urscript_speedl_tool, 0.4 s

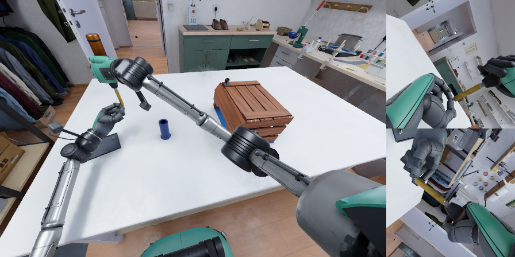R -273 205 469, -24 13 96, -96 15 -26, 0, tips 34 64 102, 20 39 66, 5 38 66, -10 34 62, -22 32 59. L -255 331 409, 85 -23 47, 47 -4 -88, 0, tips 17 -40 106, 19 -52 108, 6 -45 63, -10 -43 56, -22 -42 51. Base. Head -14 37. Camera 1244, 3 74 68, 100 -4 0

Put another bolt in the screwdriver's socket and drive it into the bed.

speedl(in_tool([0.000, 0.000, 0.000, 0.00, 0.00, 0.00]), a=5) # right
rq_move(255) # right
set_thumb([0.000, 0.000, 0.000]) # right
set_index([0.000, 0.000, 0.000]) # right
set_middle([0.000, 0.000, 0.000]) # right
set_ring([0.000, 0.000, 0.000]) # right
set_little([0.000, 0.000, 0.000]) # right
speedl(in_tool([0.002, 0.002, -0.001, 0.00, 0.00, 0.00]), a=5) # left
rq_move(254) # left
set_thumb([0.000, 0.000, 0.000]) # left
set_index([0.000, 0.000, 0.000]) # left
set_middle([0.000, 0.000, 0.000]) # left
set_ring([0.000, 0.000, 0.000]) # left
set_little([0.000, 0.000, 0.000]) # left
set_base([0.000, 0.000, 0.000])
set_head([0.00, 0.00])
